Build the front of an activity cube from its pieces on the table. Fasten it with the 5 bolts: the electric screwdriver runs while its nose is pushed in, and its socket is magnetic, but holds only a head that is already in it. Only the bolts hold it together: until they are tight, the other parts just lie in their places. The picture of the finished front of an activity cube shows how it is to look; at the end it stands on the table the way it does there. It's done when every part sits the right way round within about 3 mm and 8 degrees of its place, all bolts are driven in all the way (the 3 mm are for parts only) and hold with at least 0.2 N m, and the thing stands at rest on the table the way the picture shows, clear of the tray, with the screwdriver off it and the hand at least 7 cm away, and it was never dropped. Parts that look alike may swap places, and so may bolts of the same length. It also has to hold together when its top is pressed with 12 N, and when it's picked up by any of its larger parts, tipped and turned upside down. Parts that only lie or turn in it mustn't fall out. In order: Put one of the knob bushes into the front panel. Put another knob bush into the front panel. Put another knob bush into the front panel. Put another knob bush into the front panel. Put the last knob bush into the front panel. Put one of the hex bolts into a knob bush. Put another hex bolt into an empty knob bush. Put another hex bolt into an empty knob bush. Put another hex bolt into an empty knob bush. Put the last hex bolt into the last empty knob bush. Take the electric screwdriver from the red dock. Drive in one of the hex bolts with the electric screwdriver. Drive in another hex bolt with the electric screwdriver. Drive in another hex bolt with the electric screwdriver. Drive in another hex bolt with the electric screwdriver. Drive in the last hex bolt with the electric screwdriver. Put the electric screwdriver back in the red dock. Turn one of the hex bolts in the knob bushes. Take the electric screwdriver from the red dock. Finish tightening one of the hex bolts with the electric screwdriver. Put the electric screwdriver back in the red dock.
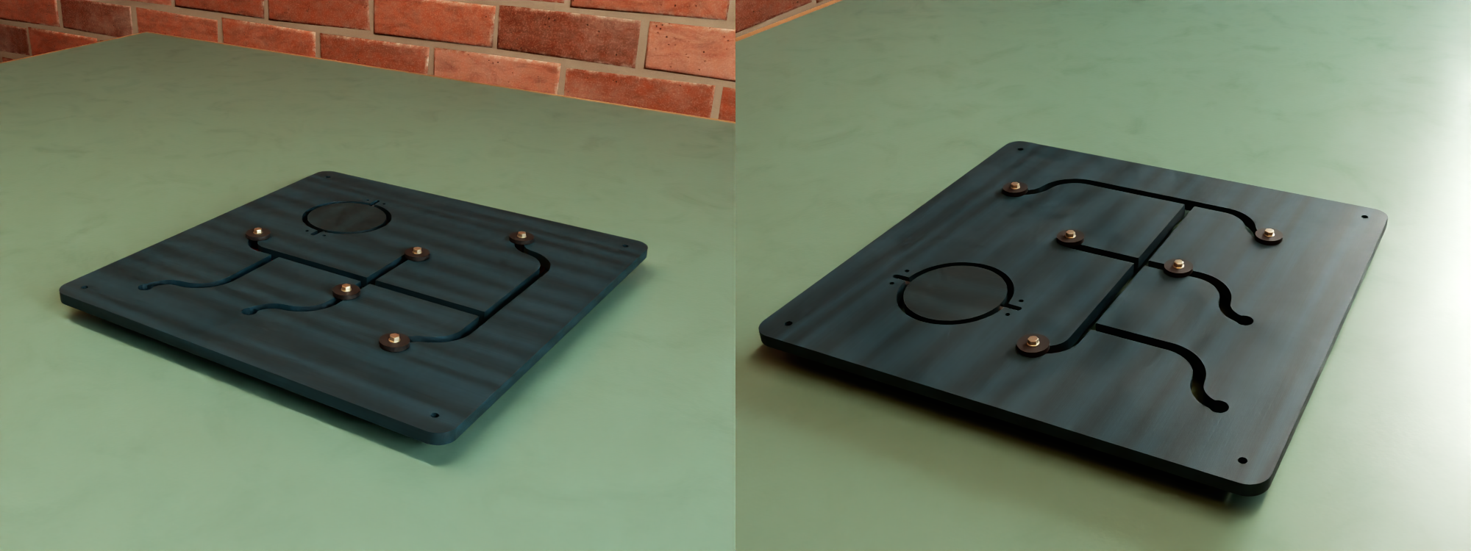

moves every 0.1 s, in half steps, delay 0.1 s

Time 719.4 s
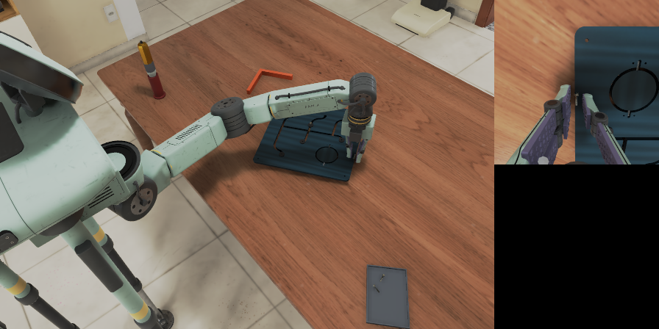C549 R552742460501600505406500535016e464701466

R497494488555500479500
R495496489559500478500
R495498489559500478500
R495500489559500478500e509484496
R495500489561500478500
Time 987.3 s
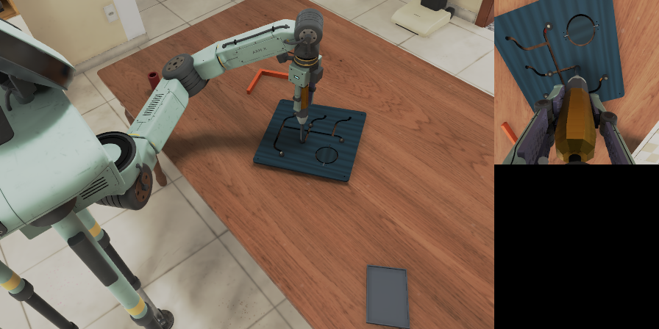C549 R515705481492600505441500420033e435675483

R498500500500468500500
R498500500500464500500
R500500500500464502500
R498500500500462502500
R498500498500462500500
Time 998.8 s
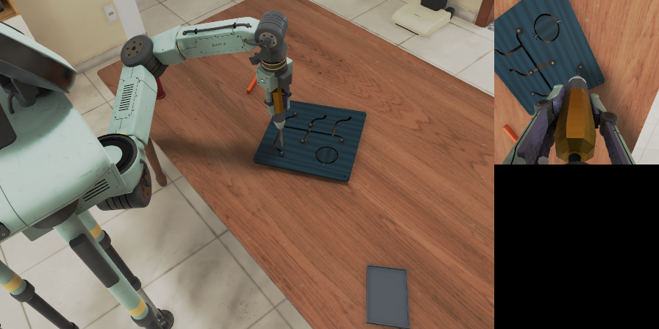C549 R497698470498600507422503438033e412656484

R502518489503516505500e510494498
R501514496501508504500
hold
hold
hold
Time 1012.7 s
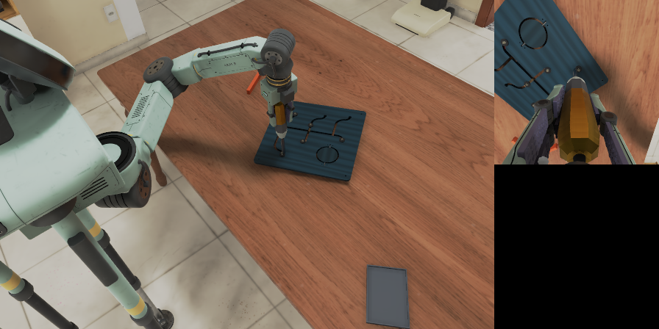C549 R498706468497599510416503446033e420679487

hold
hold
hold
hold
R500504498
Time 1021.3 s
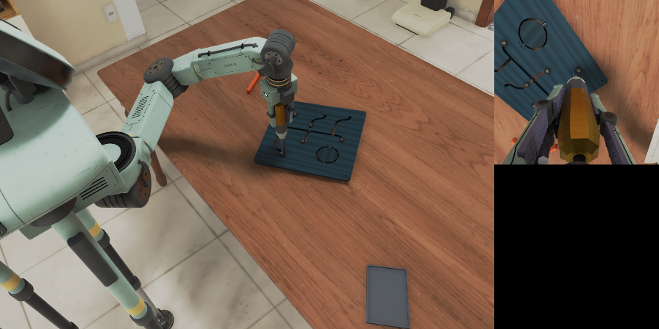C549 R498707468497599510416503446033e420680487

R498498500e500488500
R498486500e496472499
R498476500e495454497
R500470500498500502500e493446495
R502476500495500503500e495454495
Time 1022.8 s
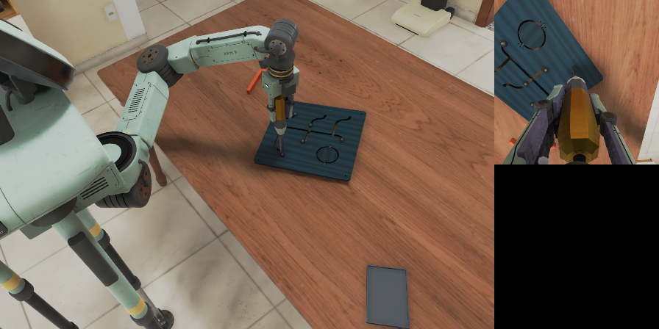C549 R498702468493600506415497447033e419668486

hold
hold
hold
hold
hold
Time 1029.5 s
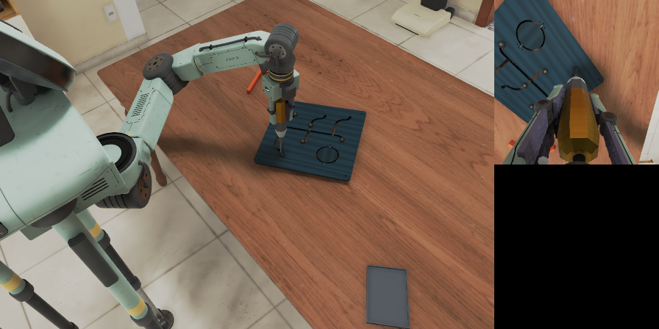C549 R498704468493600506416498447033e421676487

R500508500
hold
hold
R500508500
hold
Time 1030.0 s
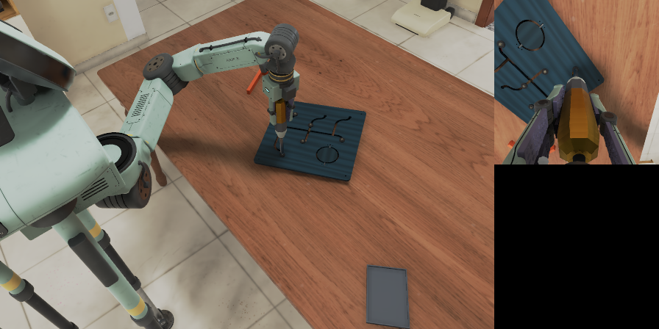C549 R498705468493600506416498447033e421676487

R500508500
R500508500
hold
R500508500
hold
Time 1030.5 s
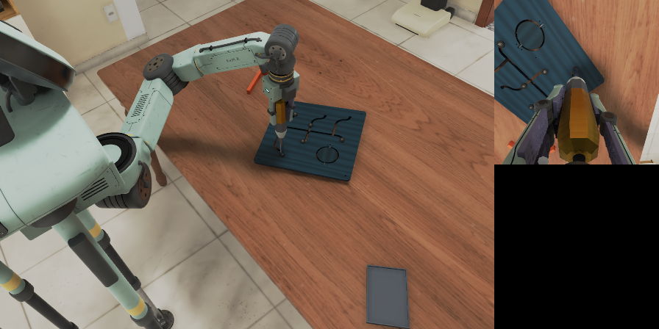C549 R498705468493600506416498447033e421676487

R500510500
hold
hold
hold
hold
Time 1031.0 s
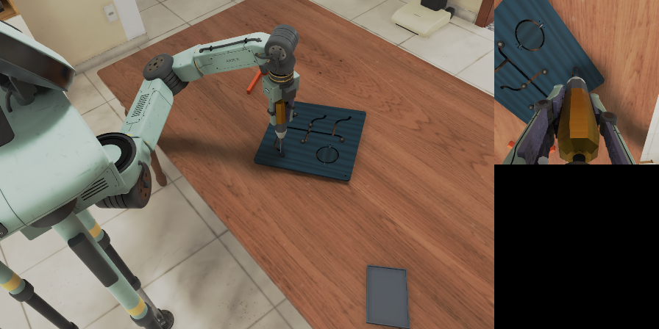C549 R498705468493600506416498447033e421676487

hold
hold
hold
R500510500
hold
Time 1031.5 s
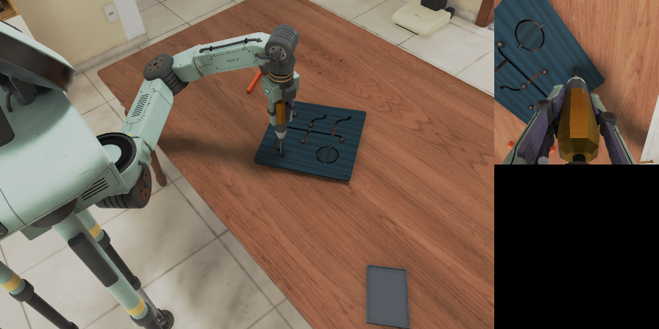C549 R498706468493600506416498447033e421677487

hold
hold
hold
hold
hold
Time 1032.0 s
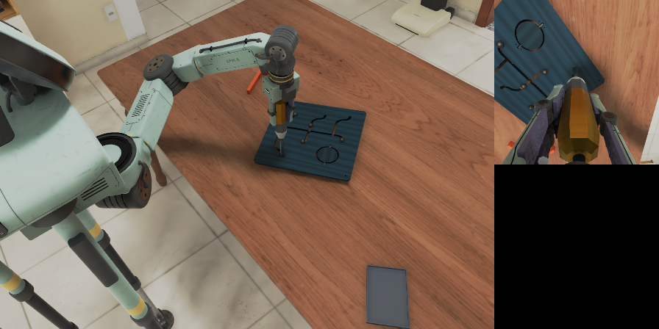C549 R498706468493600506416498447033e421677487

hold
R500510500
hold
hold
hold
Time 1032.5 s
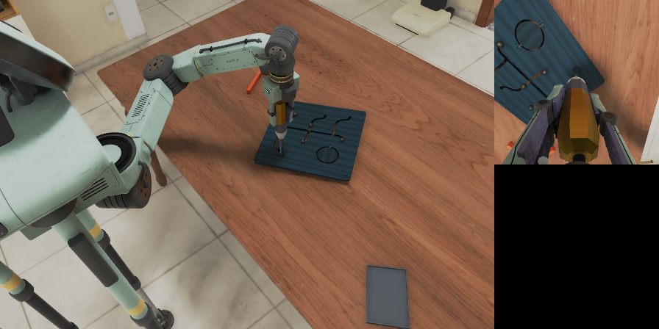C549 R498706468493600506416498447033e421677487

hold
hold
R500510500
hold
hold
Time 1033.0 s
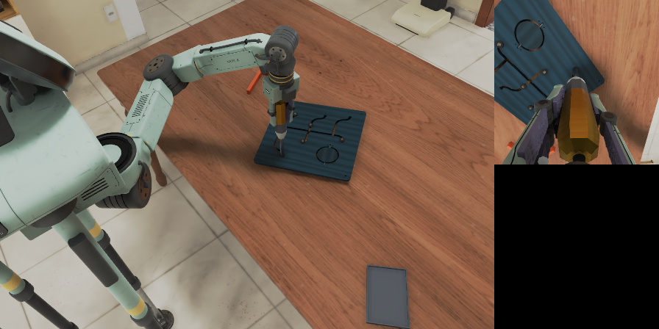C549 R498706468493600506416498446033e421677487

hold
hold
hold
R500510500
hold
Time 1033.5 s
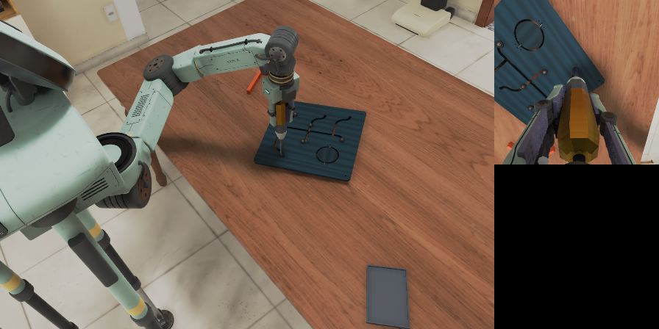C549 R498706468493600506416498446033e421677487

hold
hold
hold
hold
hold
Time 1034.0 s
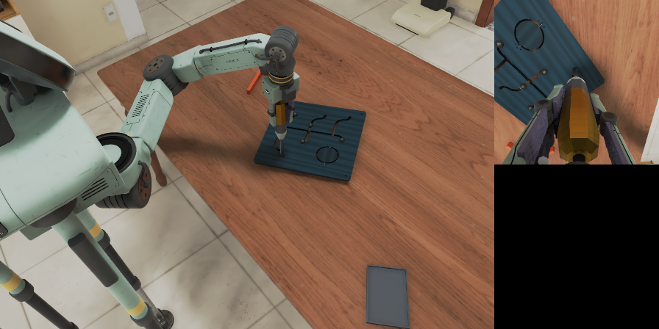C549 R498706468493600506416498446033e421677487

R500510500
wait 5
Re504516501
hold
hold
hold
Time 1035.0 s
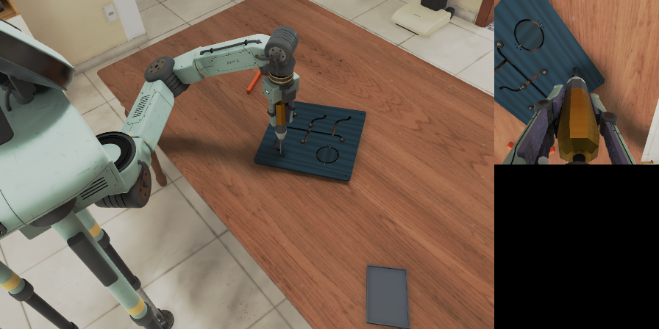C549 R498706468493600506416498447033e421679487

hold
hold
hold
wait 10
R500506500
R500498498e496486499
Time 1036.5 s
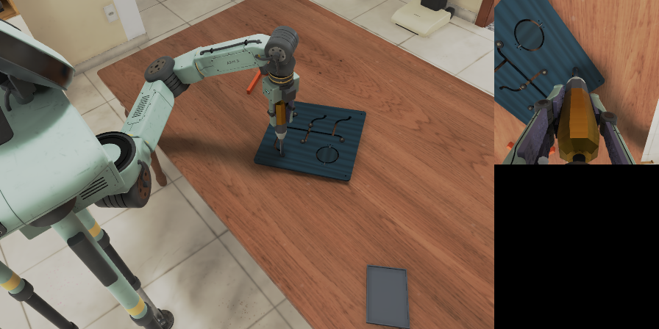C549 R498706468493600506416498447033e421679487

R495494503498500498500e480476502
R484498512490500490500e452482507
R474502520484500483500e424492509
R467506526481500480500e411504506
R465508526481500478500e408512502
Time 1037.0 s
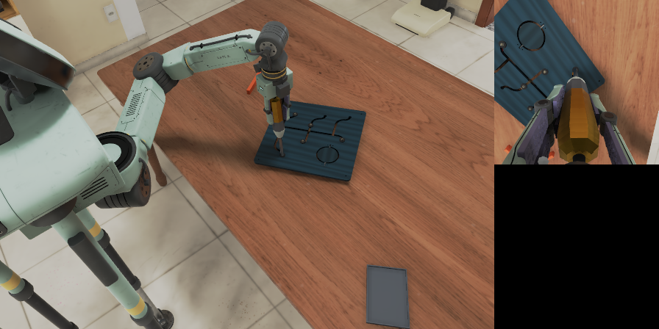C549 R495706470501600499416501446033e411675488

R465510526481500478500e411524498
R465512526481500480500
R468514524481500482500
R476512520484500485500
R483510514490502490500e468530493
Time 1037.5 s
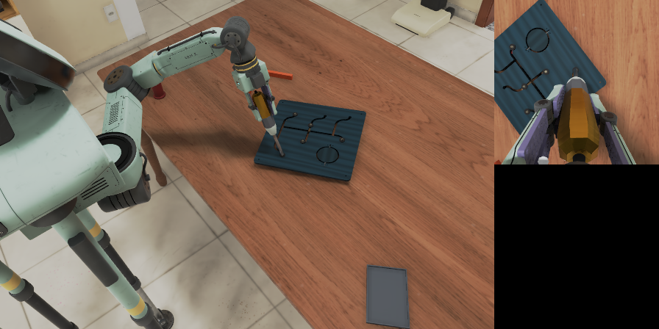C549 R486708477523595482417510445033e389685487

R488502511495502495500
R491490506
R486474509
R472458521500500502500
R457456535503500503500e474470494
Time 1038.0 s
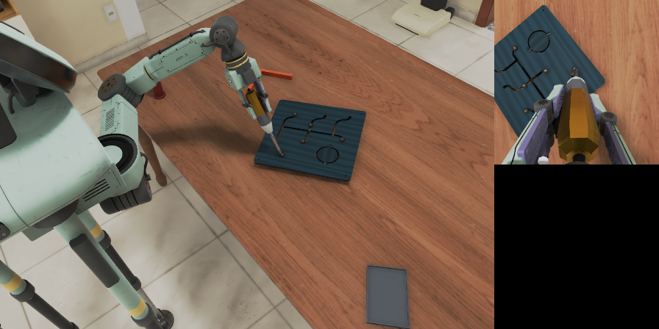C549 R483707480528593477417511446033e384688486

R442468544505500505500e454448488
R434478552506500507500e447448483
R430482555504498507500e448452479
R431480557506500507500e452450478
R431480557506500507500e455442475
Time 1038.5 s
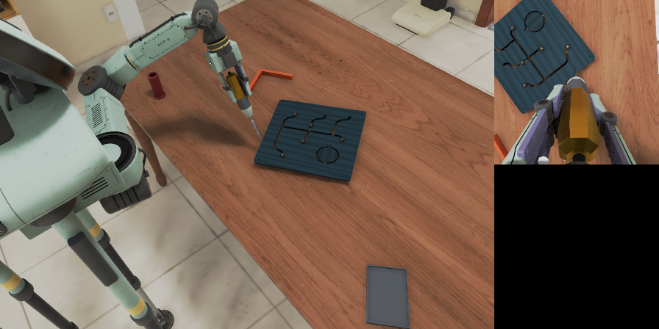C549 R468700492524595480417509446033e373677483

R434478554506500507500e462444476
R438482553506500509500e471460480
R438482553508500508500e474454477
R436482553508500506500e476456477
R434478552506498507500
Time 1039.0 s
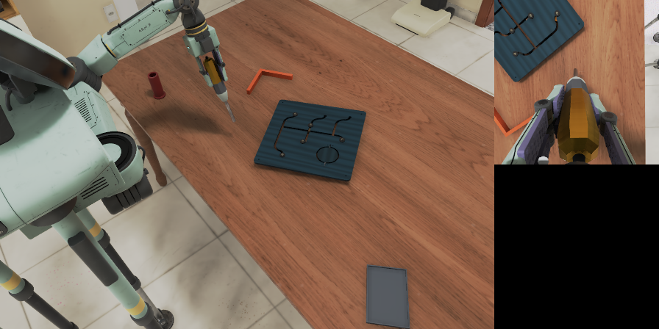C549 R450695507517597485416506446033e364664477

R434480554506500507500e487482487
R436480553506500507500e489474486
R436482552506500507500e489460480
R432480552508500508500
R432480552508500508500e493478487
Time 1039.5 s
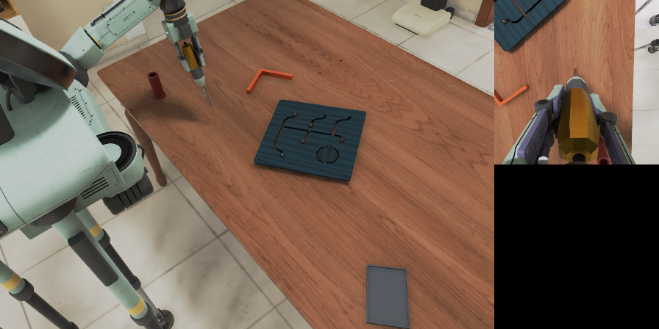C549 R433690521511599490416504446033e360656472

R432482554506500507500
R434482554506500507500e501486496
R436484553506500509500
R438482553508500508500
R437482555508500506500e511490502
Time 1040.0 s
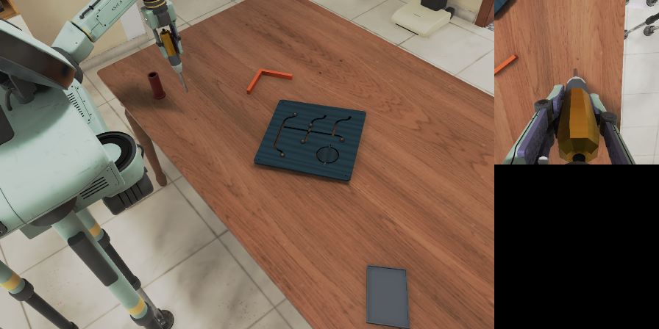C549 R414686537503600496415501447033e360652471

R433482556506500507500
R434484554506500509500
R436488553508500508500e516490507
R438492551508500508500
R441498548506500507500
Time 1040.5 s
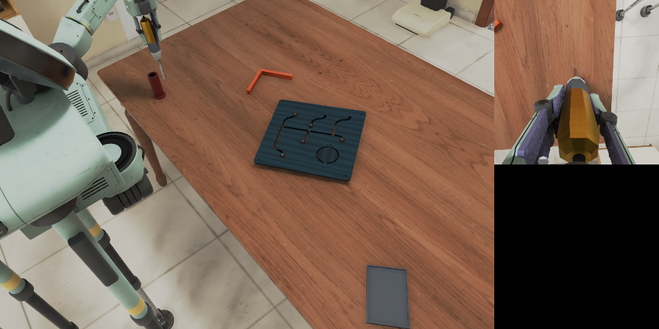C549 R398682550498600501415498447033e364651472

R452506542505500505500
R466520530505500505500
R483522516
R494512508
hold
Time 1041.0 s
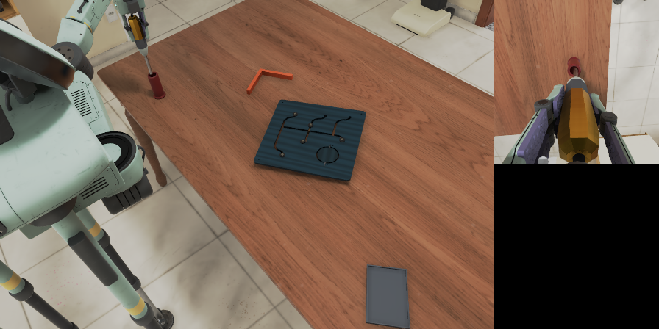C549 R386686560493600505416497447033e366653474

hold
hold
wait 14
R500504500
R500518500e493504497
R500536500
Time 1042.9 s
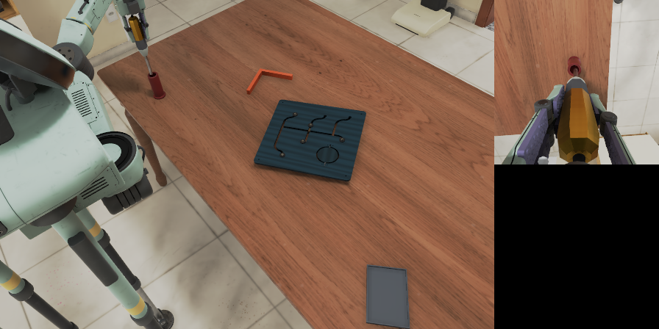C549 R386687560493600505415497447033e365654474

R500546502
R500552502
R500554500e483524498
R502550500
R500542500
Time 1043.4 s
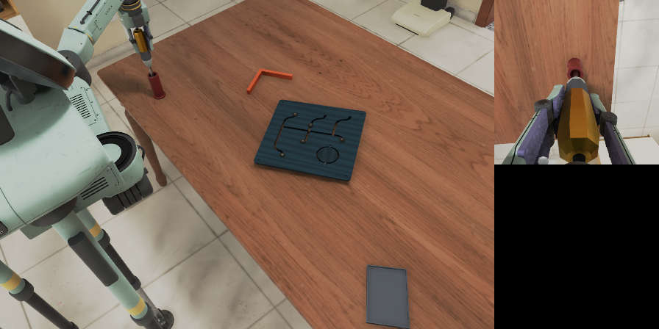C549 R386701560493600505415497447033e361660474

R500532500
R500528500
R502518500
hold
hold
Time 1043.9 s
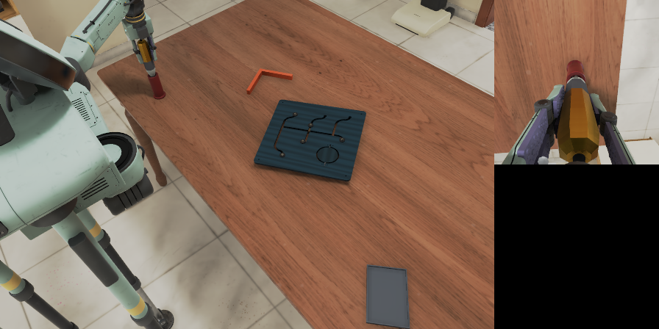C549 R386709560493600505415497447033e360664474

R500496500
hold
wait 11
R500500500
R500502500
R500502498
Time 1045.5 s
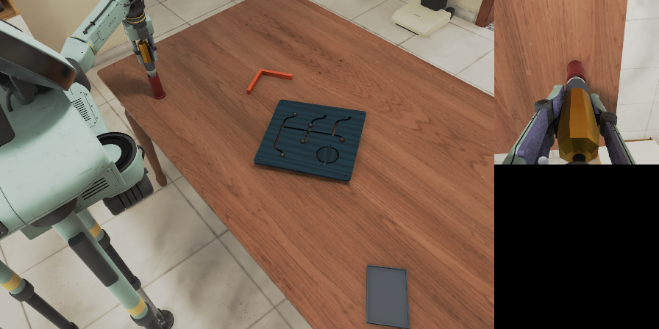C549 R386709561493600505415497447033e360664474

R500502498
R500502500
R500504500
R500504500
R500504500
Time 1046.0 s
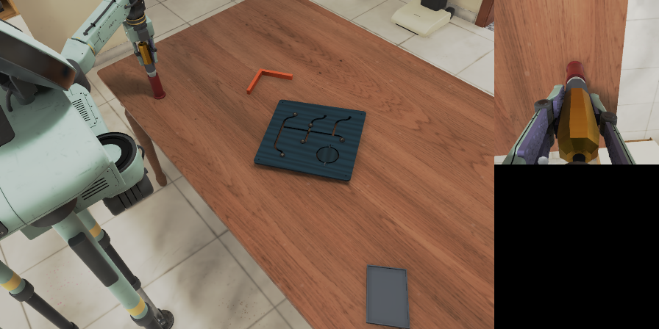C549 R386710560493600505415497447033e359665474

hold
hold
hold
R500502500
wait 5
Re506586519
hold
hold
hold
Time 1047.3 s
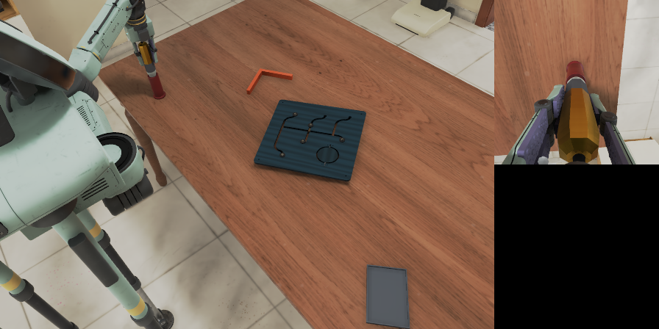C549 R386710560493600505415496447033e360675476

hold
hold
hold
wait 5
R500504500500500500519
R502502500e500492498
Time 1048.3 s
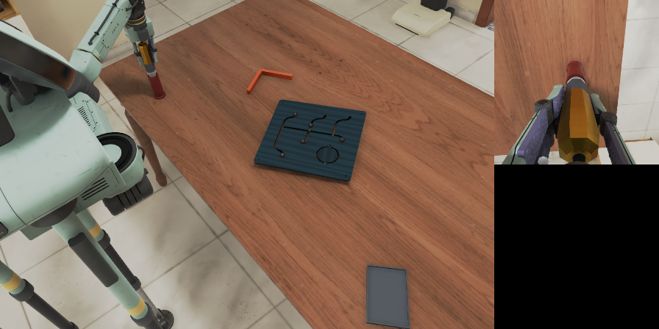C549 R386711560493600505415497447035e360676476

R505494495
R512480479e485474489
R524472462e473460480
R533466445e469448472
R541464435e470440466
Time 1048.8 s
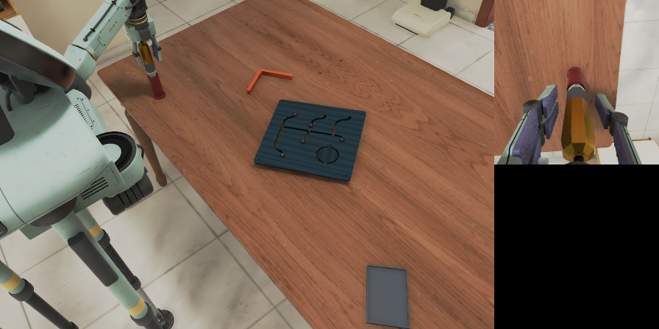C549 R390707555493600505415497447052e357670474

R543464429e473438463
R542466431
R534476443
R526484463
R512492483e499490496
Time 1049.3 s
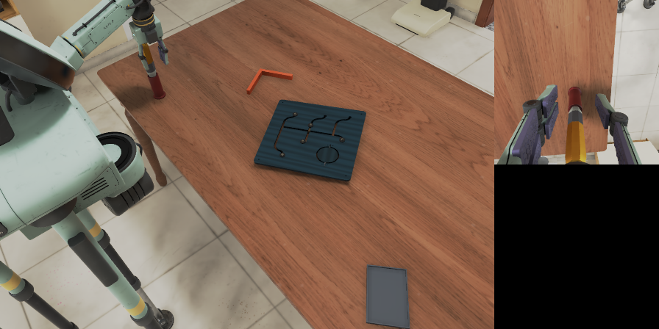C549 R401699538493600506415497447052e350659466

hold
hold
hold
hold
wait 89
R503500497
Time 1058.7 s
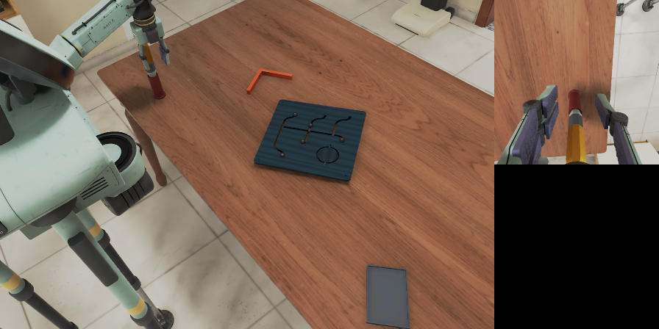C549 R401698537493600505415497447052e350658465

R520502489
R543502480
R569502468
R585504460e526492517
R595508456
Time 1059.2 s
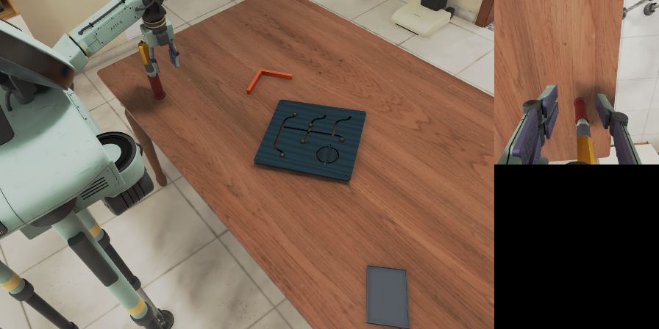C549 R412699532493600505415497447052e352658467

R593512456498500498476e534494523
R592516454
R592522452
R590526453499502496500e541506526
R588528455
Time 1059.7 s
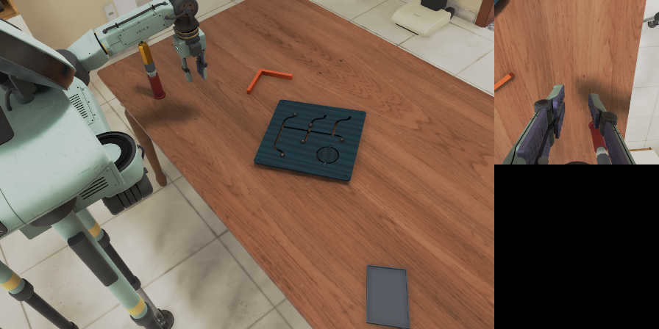C549 R437703519493600505415497447029e361657473

R588528453e549504526
R590528453498500498500
R588528453497502497500e557506524
R588528453497502497500
R588528455
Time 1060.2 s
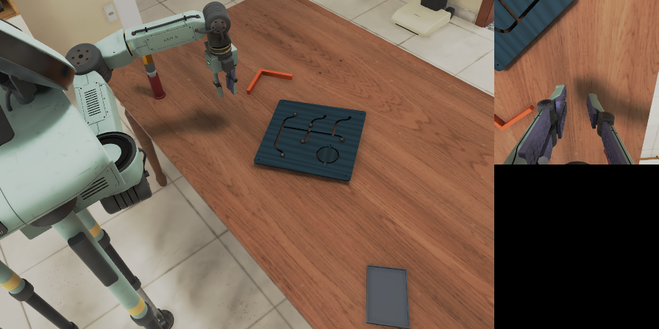C549 R460711507495600503415498448028e375658480

R590528455499502496500e568508521
R589528457
R586526456497502497500
R590526455e577512513
R588526455
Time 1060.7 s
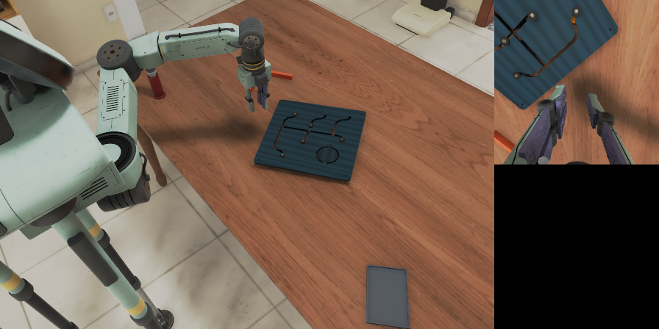C549 R484718495497600501414498449028e394661485

R590524455500500498500
R585528458499502496500e576514501
R583534459
R577540460
R562548467500500498500
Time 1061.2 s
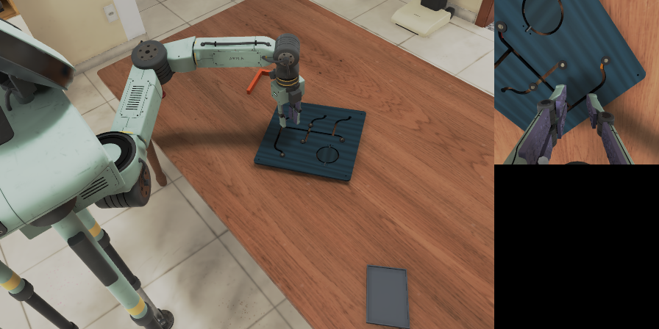C549 R507726483498600501413499450028e416665486

R548554477499500496500e542526497
R528554487
R513544493
R502526498
hold
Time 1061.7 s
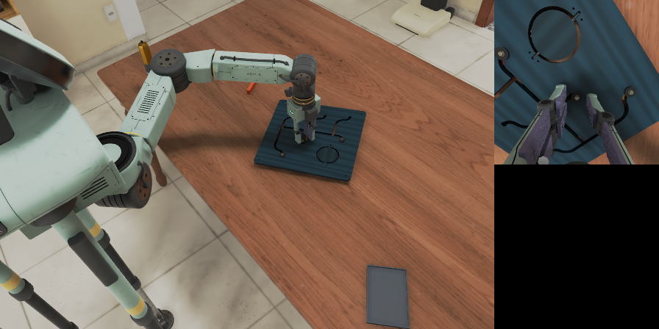C549 R516739479500600500413500450028e426673485

hold
hold
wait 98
R502504500
R502510498
R502514498
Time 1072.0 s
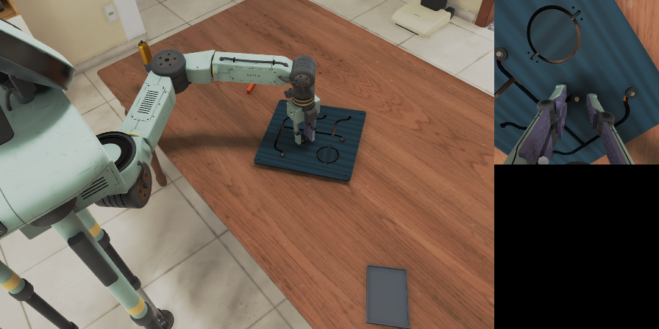C549 R516739479500600500413500450028e426673485

R500516498
R500512500
R500506500
R500500500500500500472
hold
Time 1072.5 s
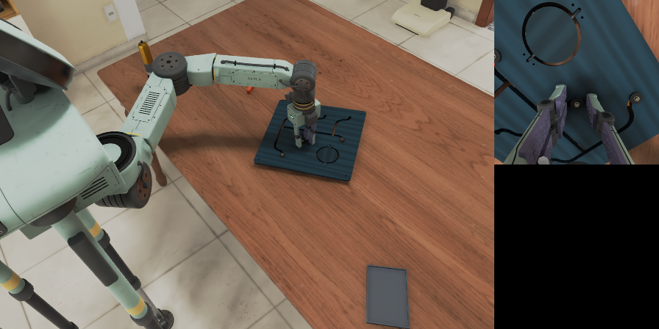C549 R516743479500600500413500450028e426675486

R500500500
hold
hold
hold
hold
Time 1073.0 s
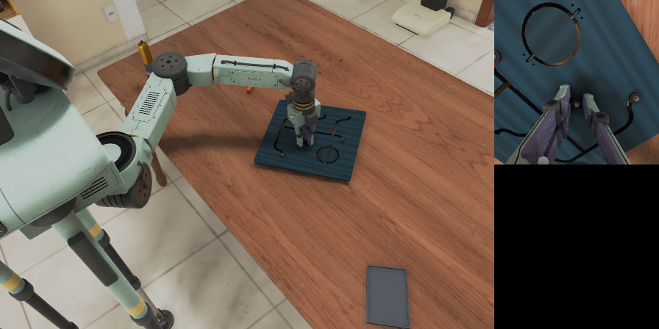C549 R516742478500600500413500450018e426675486

hold
hold
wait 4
Re504638499
hold
hold
